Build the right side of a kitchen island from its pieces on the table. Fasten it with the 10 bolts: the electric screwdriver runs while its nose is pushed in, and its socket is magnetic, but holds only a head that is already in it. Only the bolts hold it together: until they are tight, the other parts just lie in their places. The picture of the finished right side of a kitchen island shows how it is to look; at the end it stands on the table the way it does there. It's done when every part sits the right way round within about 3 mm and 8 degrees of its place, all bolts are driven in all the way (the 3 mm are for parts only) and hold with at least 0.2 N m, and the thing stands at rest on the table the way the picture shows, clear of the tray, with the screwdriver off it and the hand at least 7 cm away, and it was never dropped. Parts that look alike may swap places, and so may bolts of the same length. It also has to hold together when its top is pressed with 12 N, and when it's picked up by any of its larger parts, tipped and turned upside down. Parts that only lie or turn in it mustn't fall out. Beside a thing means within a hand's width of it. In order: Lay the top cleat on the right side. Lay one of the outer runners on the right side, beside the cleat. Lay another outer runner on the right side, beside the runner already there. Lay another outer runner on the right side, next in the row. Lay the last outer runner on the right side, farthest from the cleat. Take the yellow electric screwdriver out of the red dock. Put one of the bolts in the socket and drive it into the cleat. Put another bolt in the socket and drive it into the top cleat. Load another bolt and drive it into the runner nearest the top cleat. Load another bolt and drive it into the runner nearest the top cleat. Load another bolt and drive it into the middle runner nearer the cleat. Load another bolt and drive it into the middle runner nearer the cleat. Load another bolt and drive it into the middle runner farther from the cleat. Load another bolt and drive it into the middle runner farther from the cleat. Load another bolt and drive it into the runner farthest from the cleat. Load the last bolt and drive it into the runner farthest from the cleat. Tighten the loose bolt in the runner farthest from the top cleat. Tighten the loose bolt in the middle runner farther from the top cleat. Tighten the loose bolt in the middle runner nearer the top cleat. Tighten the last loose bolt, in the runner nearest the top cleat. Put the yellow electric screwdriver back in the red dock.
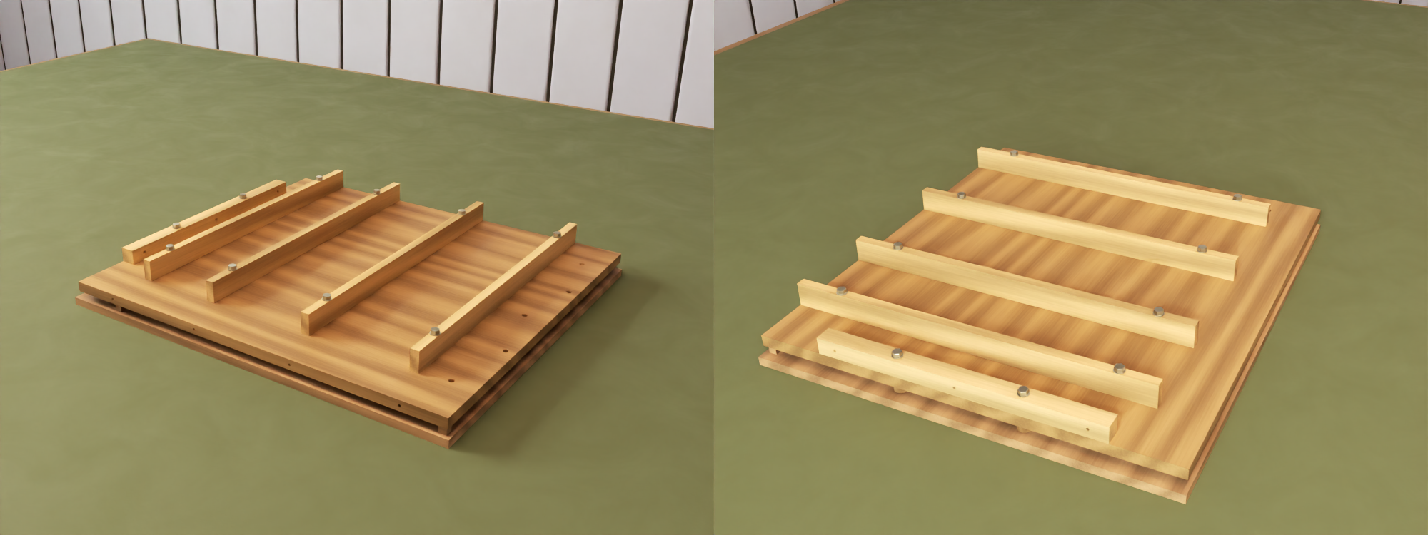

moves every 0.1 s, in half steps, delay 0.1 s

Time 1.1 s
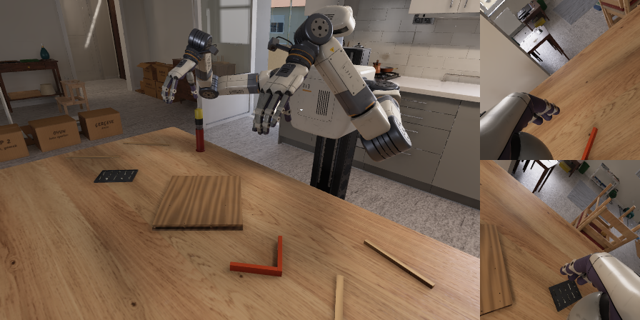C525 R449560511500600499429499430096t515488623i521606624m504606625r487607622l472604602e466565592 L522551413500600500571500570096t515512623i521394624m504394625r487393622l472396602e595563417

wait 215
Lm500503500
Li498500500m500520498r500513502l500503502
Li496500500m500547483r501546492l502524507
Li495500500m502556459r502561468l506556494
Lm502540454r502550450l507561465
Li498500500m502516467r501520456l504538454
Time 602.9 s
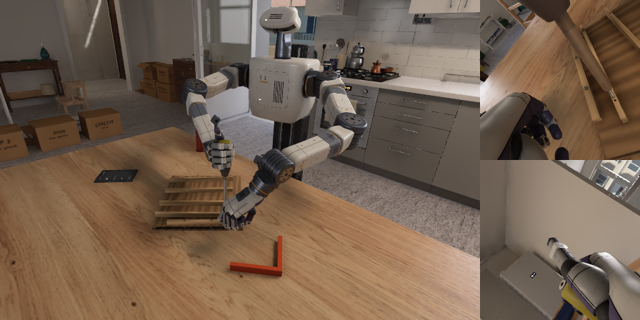C525 R502574424577477441437478426000t568594579i522550589m505545585r489542581l471547576e455562539 L500630410500600500597500525003t517466607i519440608m506457574r490460566l479461560e589574463

R496508498
R498508499
R498508499
R499506502
R499506502
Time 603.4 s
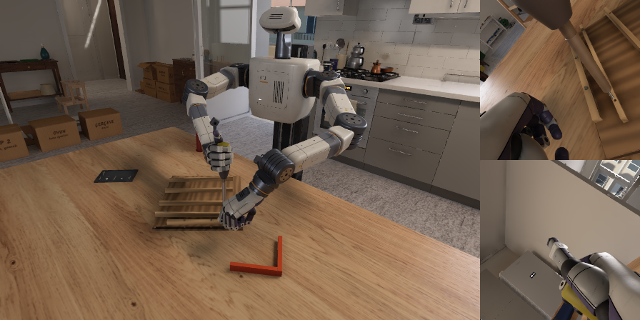C525 R501577424577477441437478426000t568594579i522550589m505545585r489542581l471547576e456563539 L500630410500600500597500525003t517466607i519440608m506457574r490460566l479461560e589574463

R499504502
R500506500
R501508498
hold
hold
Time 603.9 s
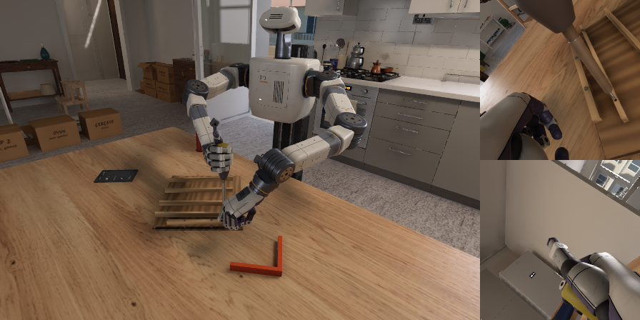C525 R501577424578477441437477426000t568594579i522550589m505545585r489542581l471547576e456563539 L500630410500600500597500525003t517466607i519440608m506457574r490460566l479461560e589574463

hold
hold
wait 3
R497502501
R498498499
R498492499
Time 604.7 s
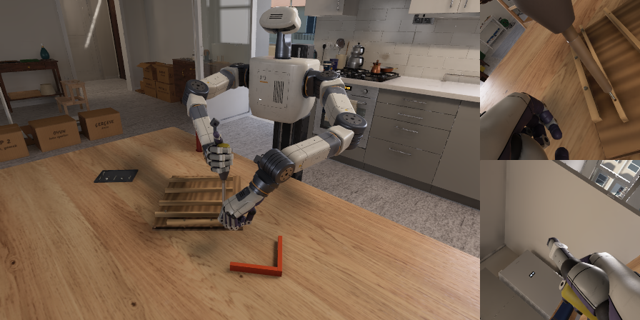C525 R501577424578478441437477426000t568594579i522550589m505545585r489542581l471547576e456563539 L500630410500600500597500525003t517466607i519440608m506457574r490460566l479461560e589574463

R501488498
R502484501
R502484501m500499494
hold
R500494500500500500500
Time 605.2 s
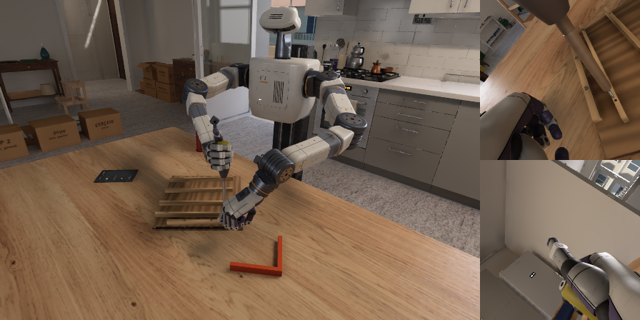C525 R501575424578477441437478426000t568594579i522550589m505545584r489542581l471546576e456562539 L500630410500600500597500525003t517466607i519440608m506457574r490460566l479461560e589574463

hold
hold
hold
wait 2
R502498501
hold
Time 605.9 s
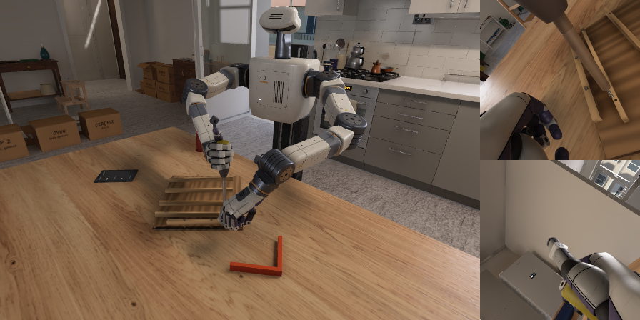C525 R501575424577477441437478426000t568594579i522550589m505545584r489542581l471546576e456562539 L500630410500600500597500525003t517466607i519440608m506457574r490460566l479461560e589574463

hold
hold
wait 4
R499500502
R498504504
R500508504
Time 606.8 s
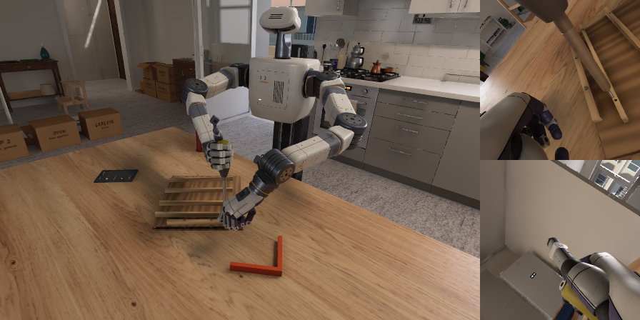C525 R501575424577477441437478426000t568594579i522550589m505545584r489542581l471546576e455562539 L500630410500600500597500525003t517466607i519440608m506457574r490460566l479461560e589574463

R501508503
R500506500
R500504500
R500504500
hold
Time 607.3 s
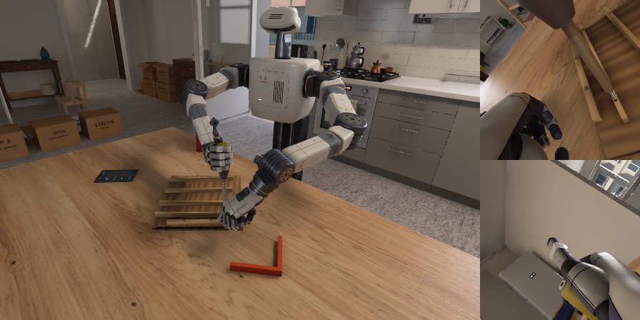C525 R501577424577477441437478426000t568594579i522550589m505545584r489542581l471546576e456563539 L500630410500600500597500525003t517466607i519440608m506457574r490460566l479461560e589574463

R500502500
R502502501
hold
hold
R500502500
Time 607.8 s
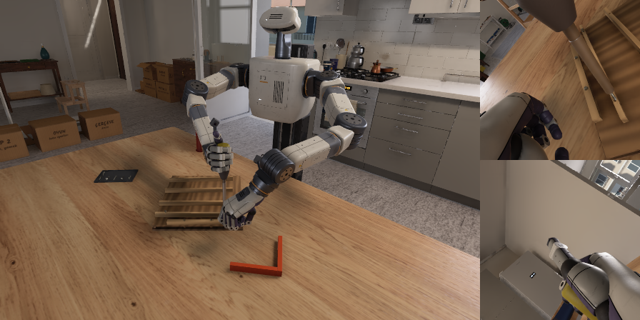C525 R501577424577477441437478426000t568594579i522550589m505545584r489542581l471546576e456563539 L500630410500600500597500525003t517466607i519440608m506457574r490460566l479461560e589574463

hold
hold
hold
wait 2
R498498499
R498496499
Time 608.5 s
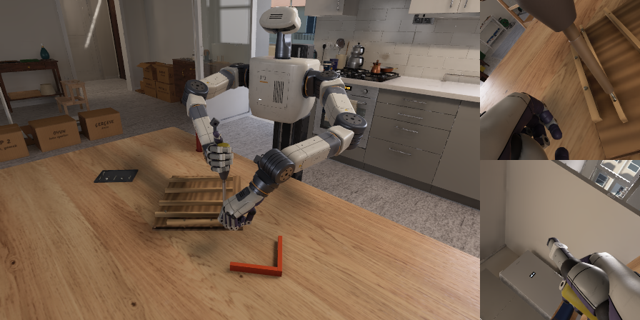C525 R501577424578477441437478426000t568594579i522550589m505545584r489542581l471547576e456563539 L500630410500600500597500525003t517466607i519440608m506457574r490460566l479461560e589574463

R500492500
R502488501
R501484503
R499486502
hold
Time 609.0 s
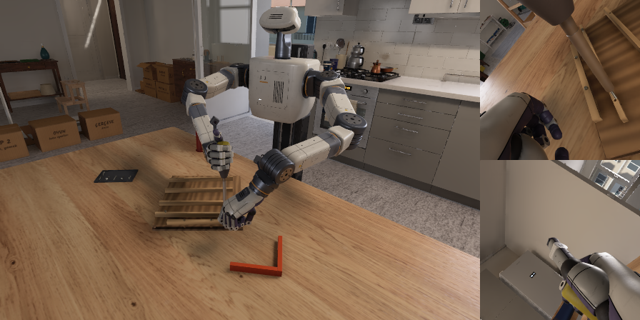C525 R501575424577477441437478426000t568594579i522550589m505545584r489542581l471546576e455562539 L500630410500600500597500525003t517466607i519440608m506457574r490460566l479461560e589574463

hold
R500496500
hold
hold
hold
hold
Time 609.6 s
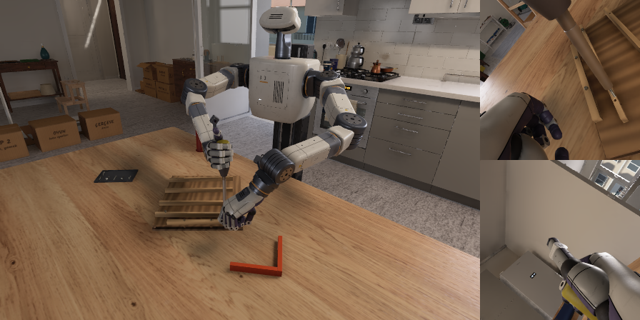C525 R501574424577477441437478426000t568594579i522550589m505545584r489542581l471546576e455562539 L500630410500600500597500525003t517466607i519440608m506457574r490460566l479461560e589574463

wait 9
R501500498
R499502497
R501506498
R501508498
R503506499
R502504501
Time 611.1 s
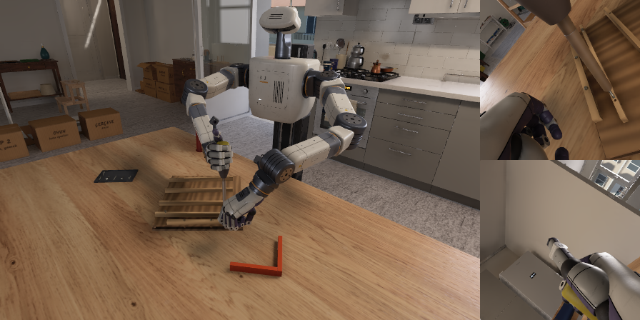C525 R501576424577477441437478426000t568594579i522550589m505545584r489542581l471546576e456563539 L500630410500600500597500525003t517466607i519440608m506457574r490460566l479461560e589574463

R502504501
R502504501
R500504500
R500502500
R500502500
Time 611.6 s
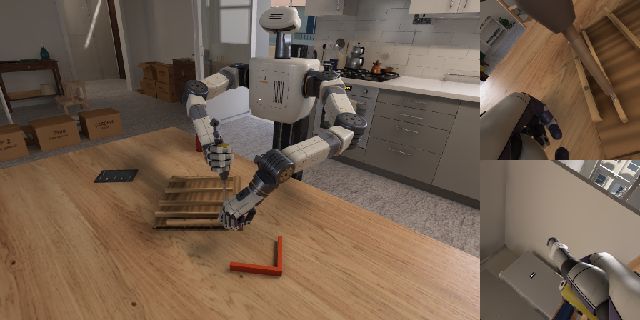C525 R501577424577477441437478426000t568594579i522550589m505545584r489542581l471546576e456564539 L500630410500600500597500525003t517466607i519440608m506457574r490460566l479461560e589574463

hold
hold
hold
hold
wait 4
R500502500
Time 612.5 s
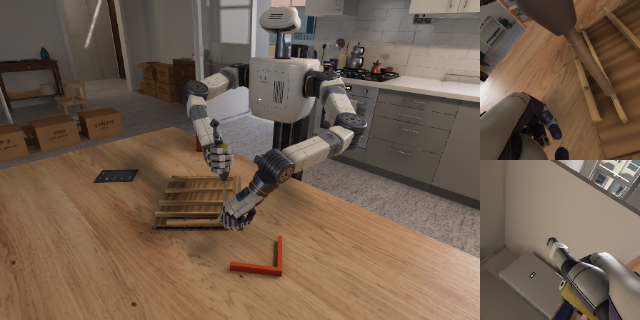C525 R501577424577477441437478426000t568594579i522550589m505545584r489542581l471546576e456564539 L500630410500600500597500525003t517466607i519440608m506457574r490460566l479461560e589574463

R500504500
R502506501
R502506501
R500508500
R500508500
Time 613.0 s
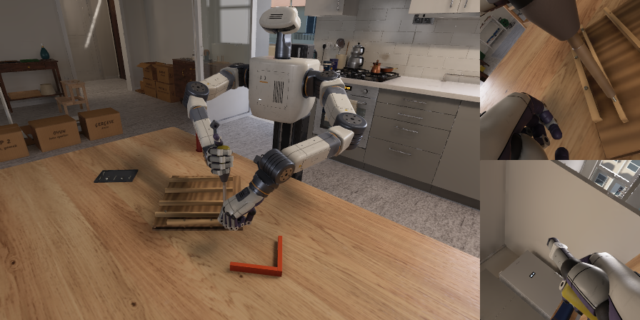C525 R501579424577477441437478426000t568594579i522550589m505545584r489542581l471546576e457565539 L500630410500600500597500525003t517466607i519440608m506457574r490460566l479461560e589574463

R500506500
R502504501
R501502503
R500500504
R500498504
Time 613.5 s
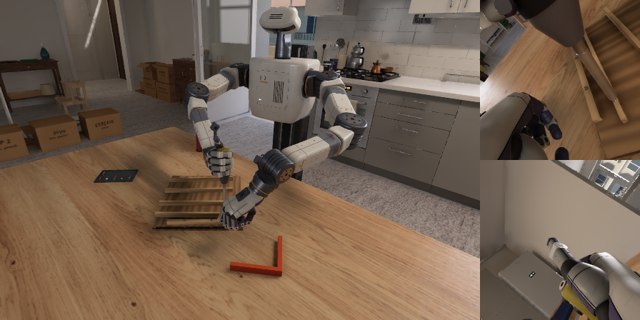C525 R501580424577477441437478426000t568594579i522550589m505545584r489542581l471546576e457566539 L500630410500600500597500525003t517466607i519440608m506457574r490460566l479461560e589574463

Re498492499
R501500503
R502502501
R500502500
R500502500
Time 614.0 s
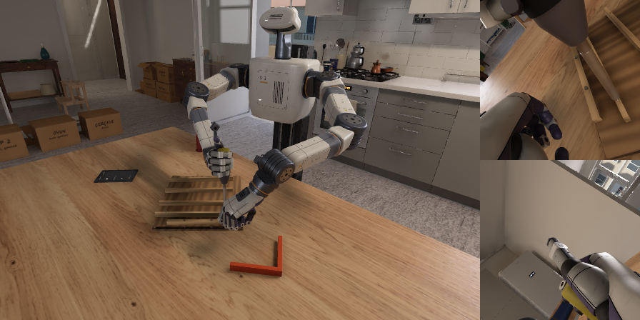C525 R501581424577477441437478426000t568594579i522550589m505545584r489542581l471546576e457566539 L500630410500600500597500525003t517466607i519440608m506457574r490460566l479461560e589574463

hold
hold
hold
hold
hold
hold
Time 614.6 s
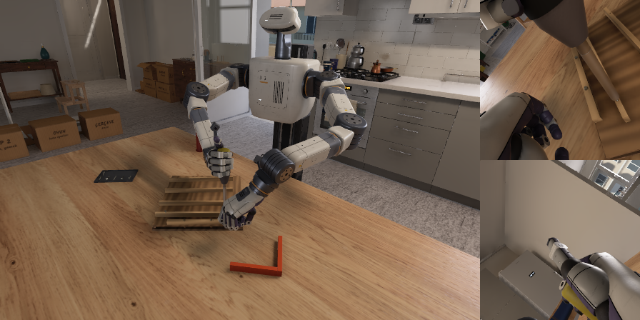C525 R501581424577477441437478426000t568594579i522550589m505545584r489542581l471546576e457566539 L500630410500600500597500525003t517466607i519440608m506457574r490460566l479461560e589574463

hold
hold
hold
hold
hold
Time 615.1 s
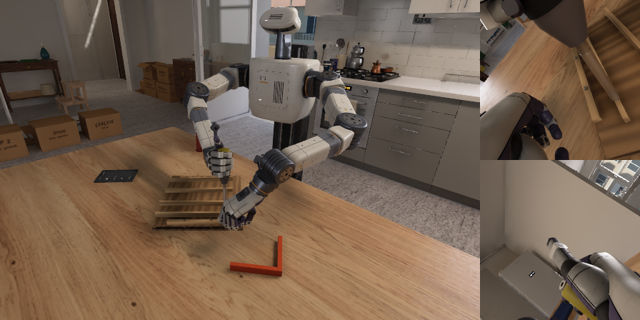C525 R501581424578477441437478426000t568594579i522550589m505545584r489542581l471546576e457566539 L500630410500600500597500525003t517466607i519440608m506457574r490460566l479461560e589574463

hold
hold
hold
hold
R498500499
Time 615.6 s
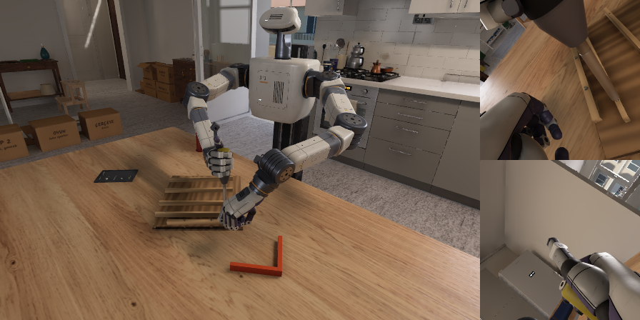C525 R501581424578477441437478426000t568594579i522550589m505545584r489542581l471546576e457566539 L500630410500600500597500525003t517466607i519440608m506457574r490460566l479461560e589574463

hold
hold
R500498500
R500496500
hold
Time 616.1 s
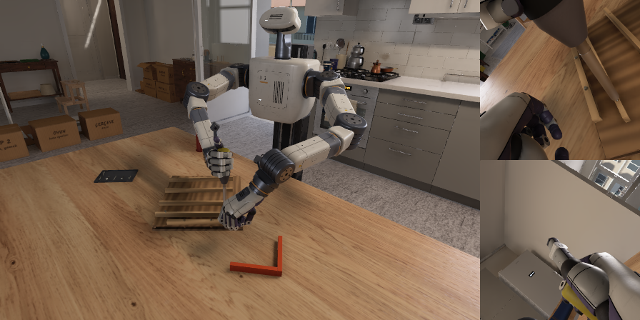C525 R501581424577477441437478426000t568594579i522550589m505545584r489542581l471546576e457565539 L500630410500600500597500525003t517466607i519440608m506457574r490460566l479461560e589574463

hold
hold
hold
hold
hold
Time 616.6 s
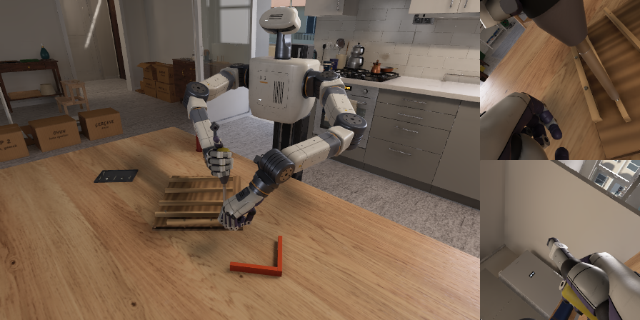C525 R501581424577477441437478426000t568594579i522550589m505545584r489542580l471546576e457565539 L500630410500600500597500525003t517466607i519440608m506457574r490460566l479461560e589574463

hold
hold
hold
hold
hold
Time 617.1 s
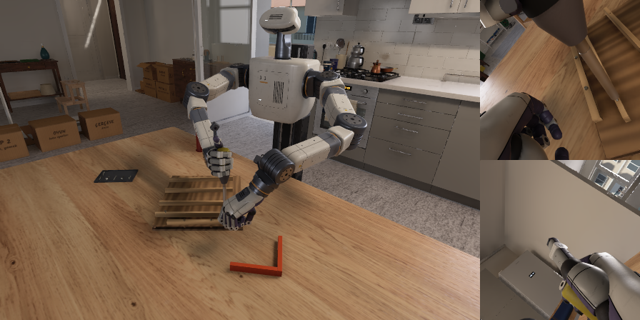C525 R501580424577477441437478426000t568594579i522550589m505545584r489542580l471546576e457565539 L500630410500600500597500525003t517466607i519440608m506457574r490460566l479461560e589574463

R500496500
hold
R499496502
hold
hold
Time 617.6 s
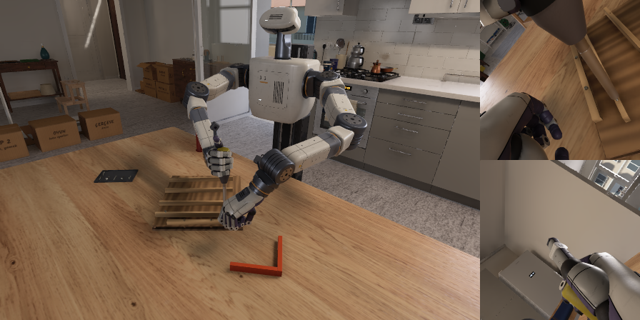C525 R501580424577477441437478426000t568594579i522550589m505545584r489542580l471546576e456565539 L500630410500600500597500525003t517466607i519440608m506457574r490460566l479461560e589574463

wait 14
R500498500502500501500
R502496501
R502494501504500502500
R502496501505500503500
R502498501508500502500
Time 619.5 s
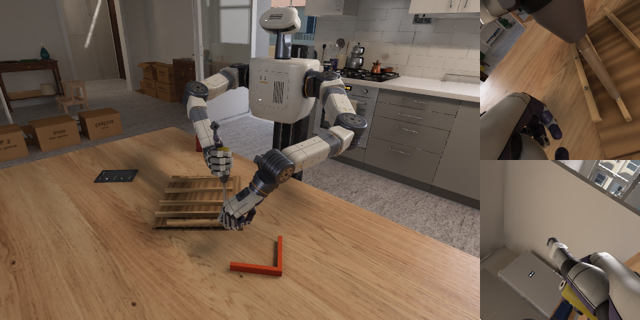C525 R501580424577478441437479425000t568594579i522550589m505545584r489542580l471546576e456564539 L500630410500600500597500525003t517466607i519440608m506457574r490460566l479461560e589574463

R502500501508500502500
R502500501506500501500
R502500501505500503500
R504500502508500502500
R503500503508500502500
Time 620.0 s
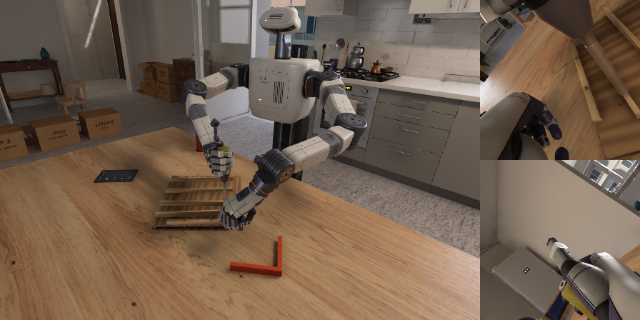C525 R502580424578481440437482424000t568594579i522550588m505545584r489542580l471546576e454562540 L500630410500600500597500525003t517466607i519440608m506457574r490460566l479461560e589574463

R503498503506500501500
R502498501506500501500i500498496
R503498499506500501500
hold
R502500501
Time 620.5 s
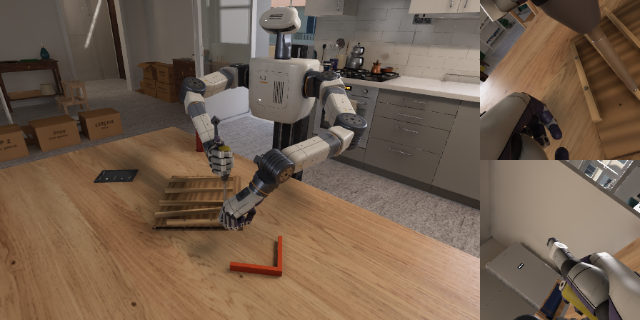C525 R502580425578485439437486423000t568594579i522550588m505545584r489542580l471546576e453561540 L500630410500600500597500525003t517466607i519440608m506457574r490460566l479461560e589574463

Rm500499494
hold
hold
hold
hold
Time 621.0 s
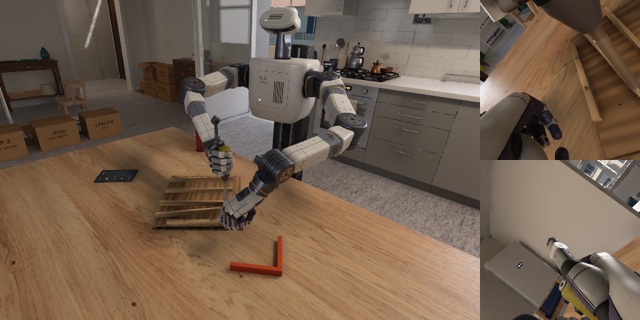C525 R502581425578485439437486423000t568594579i522550588m505545584r489542580l471546576e453561540 L500630410500600500597500525003t517466607i519440608m506457574r490460566l479461560e589574463

hold
hold
hold
hold
hold
hold
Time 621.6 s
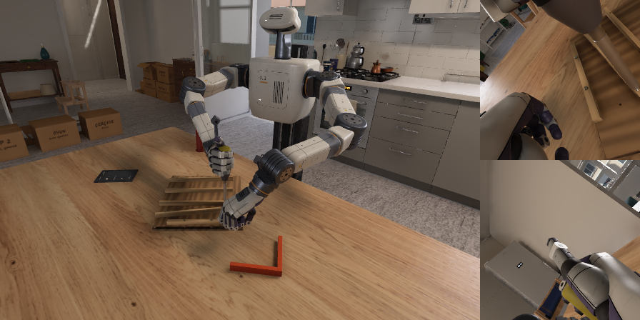C525 R502581425578485439437486423000t568594579i522550588m505545584r489542580l471546576e453561540 L500630410500600500597500525003t517466607i519440608m506457574r490460566l479461560e589574463

hold
hold
hold
hold
hold
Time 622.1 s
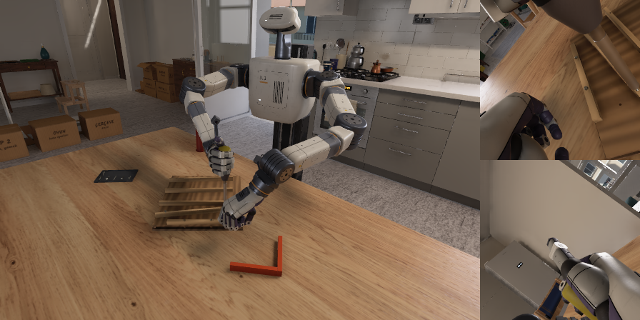C525 R502581425578485439437486423000t568594579i522550588m505545584r489542580l471546576e453561540 L500630410500600500597500525003t517466607i519440608m506457574r490460566l479461560e589574463

hold
hold
hold
hold
hold
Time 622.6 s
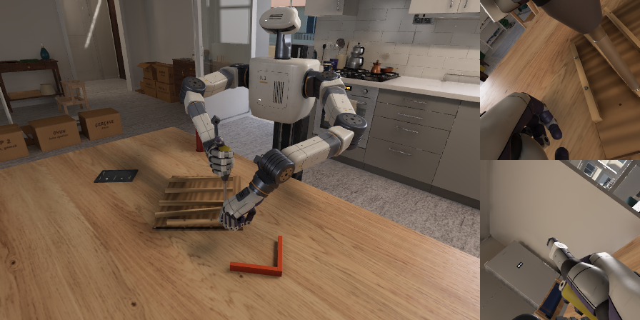C525 R502581425578485439437486423000t568594579i522550588m505545584r489542580l471546576e453561540 L500630410500600500597500525003t517466607i519440608m506457574r490460566l479461560e589574463

hold
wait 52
R500498500498500499500
hold
R500498500496500500500
R500498500496502500500
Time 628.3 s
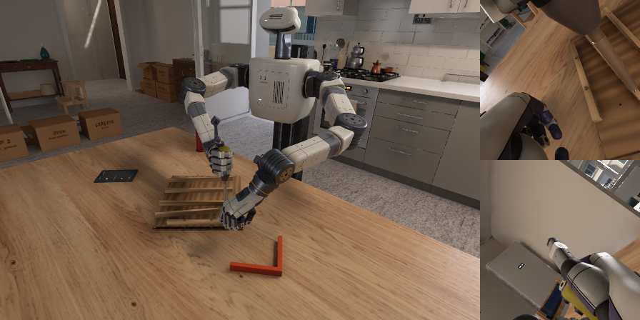C525 R502580425578484439437485424000t568594579i522550588m505545584r489542580l471546576e454561540 L500630410500600500597500525003t517466607i519440608m506457574r490460566l479461560e589574463

R500498500496502500500
R500498500496500498500
R498498499496500498500
R498498499496500498500
R499498502496500500500
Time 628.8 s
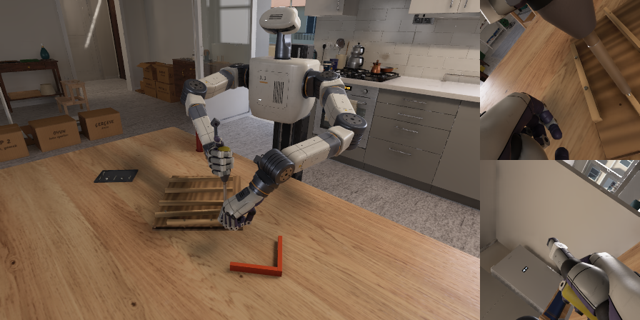C525 R501580425577481440437482425000t568594579i522550588m505545584r489542580l471546576e455563540 L500630410500600500597500525003t517466607i519440608m506457574r490460566l479461560e589574463

R499498502
R499498502496500498500
R500498500496500498500
R500498500496500500500
hold
